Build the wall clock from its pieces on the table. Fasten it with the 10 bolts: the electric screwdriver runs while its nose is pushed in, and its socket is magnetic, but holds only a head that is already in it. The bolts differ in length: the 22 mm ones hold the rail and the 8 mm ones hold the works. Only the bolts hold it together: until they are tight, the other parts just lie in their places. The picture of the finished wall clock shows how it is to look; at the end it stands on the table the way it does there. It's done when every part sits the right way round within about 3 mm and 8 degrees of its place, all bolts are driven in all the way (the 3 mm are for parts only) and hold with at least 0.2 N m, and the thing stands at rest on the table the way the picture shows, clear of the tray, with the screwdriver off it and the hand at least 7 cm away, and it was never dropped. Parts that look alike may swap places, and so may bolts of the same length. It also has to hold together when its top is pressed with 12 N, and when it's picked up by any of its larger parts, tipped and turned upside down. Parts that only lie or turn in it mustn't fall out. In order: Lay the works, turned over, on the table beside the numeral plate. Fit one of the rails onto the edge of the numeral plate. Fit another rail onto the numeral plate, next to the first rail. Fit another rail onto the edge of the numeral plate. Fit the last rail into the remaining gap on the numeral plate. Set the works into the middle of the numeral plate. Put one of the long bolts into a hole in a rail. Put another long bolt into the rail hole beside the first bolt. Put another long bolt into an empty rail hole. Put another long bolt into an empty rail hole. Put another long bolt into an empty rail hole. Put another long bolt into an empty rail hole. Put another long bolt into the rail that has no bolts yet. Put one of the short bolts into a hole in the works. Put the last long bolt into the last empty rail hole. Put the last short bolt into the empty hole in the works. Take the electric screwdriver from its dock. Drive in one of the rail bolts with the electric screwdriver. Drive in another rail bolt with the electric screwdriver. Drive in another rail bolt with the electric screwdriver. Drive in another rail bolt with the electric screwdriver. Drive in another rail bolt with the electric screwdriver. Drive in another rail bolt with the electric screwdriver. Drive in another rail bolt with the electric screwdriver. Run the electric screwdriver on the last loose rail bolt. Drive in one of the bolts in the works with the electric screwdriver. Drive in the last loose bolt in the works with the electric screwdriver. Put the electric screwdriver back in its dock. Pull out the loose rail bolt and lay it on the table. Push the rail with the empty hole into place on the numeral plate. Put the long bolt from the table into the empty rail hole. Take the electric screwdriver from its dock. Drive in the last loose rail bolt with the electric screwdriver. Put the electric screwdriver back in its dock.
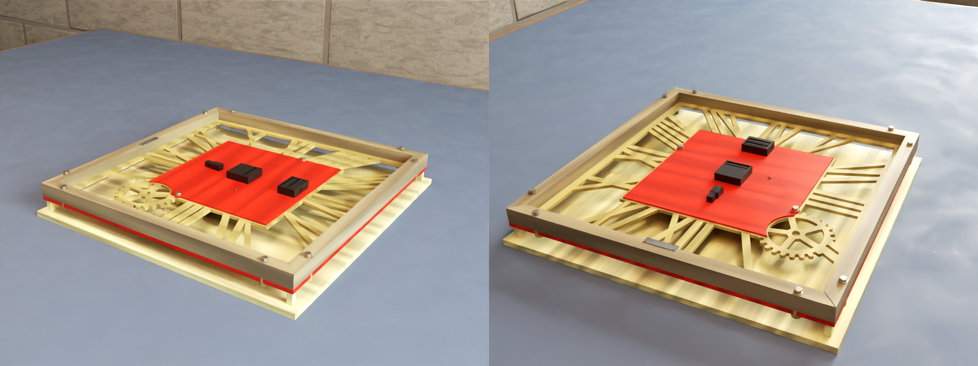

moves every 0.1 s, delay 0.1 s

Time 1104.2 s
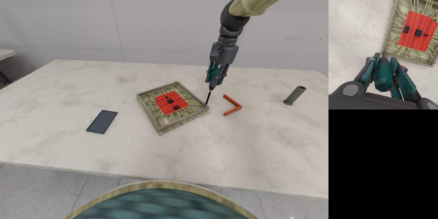C544 R555569369499600500455500590028e570449267 E506544

R498504497
R500503499
R500502499
R500502499
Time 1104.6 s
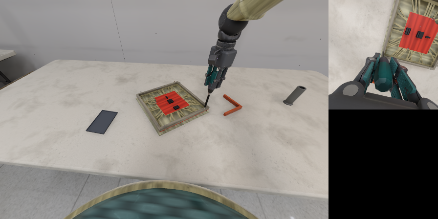C544 R555571368499600500455500590028e570450267 E506544

R500502500
R500503500
R500504500
R500504499
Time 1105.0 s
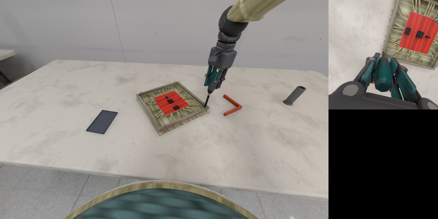C544 R555572368499600501455499590028e570450268 E506544

R500504499
R500504499
R500504500
R500504500
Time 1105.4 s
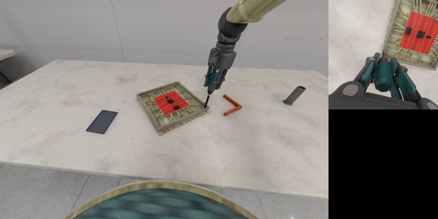C544 R555573368500600500455500590028e570450268 E506544

R500504500
hold
hold
hold
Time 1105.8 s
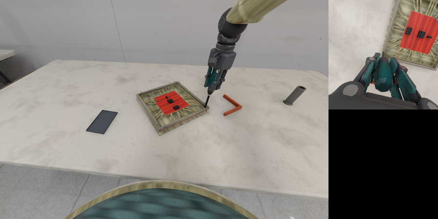C544 R555573368500600500455500590028e570450269 E506544

hold
hold
hold
hold
